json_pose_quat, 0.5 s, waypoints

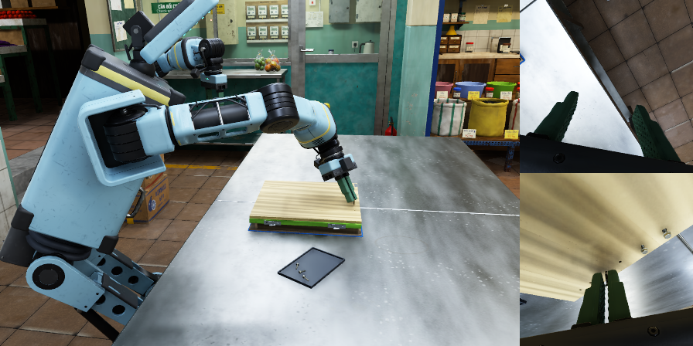R 666 -217 66, 21 -48 -85, 91 40 0, 6. L 399 302 267, 0 0 -100, -28 96 0, 66. Base. Camera 37 -1216 563, 31 89 -34, 94 -34 -3
{"right": {"position": [0.666, -0.217, 0.066], "rotation": [0.231, 0.525, 0.805, -0.150], "gripper": 0.006}, "left": {"position": [0.399, 0.302, 0.267], "rotation": [0.000, 0.140, -0.990, -0.002], "gripper": 0.066}, "base": [0.000, 0.000, 0.000]}

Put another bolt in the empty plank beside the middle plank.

{"right": {"position": [0.666, -0.218, 0.062], "gripper": 0.000}}
